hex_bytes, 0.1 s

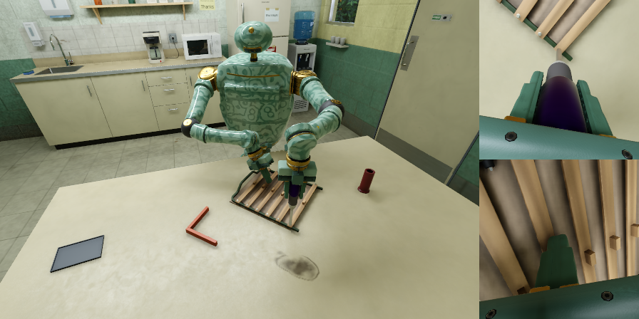R 110 658 814, 42 86 -29, 71 -51 -49, 0. L 161 521 567, 1 100 0, 99 -1 -11, 36. Base. Camera 692, -2 55 83, 100 3 0

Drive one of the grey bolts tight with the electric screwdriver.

800800800800800800FFF800800800800800800C3E800800800
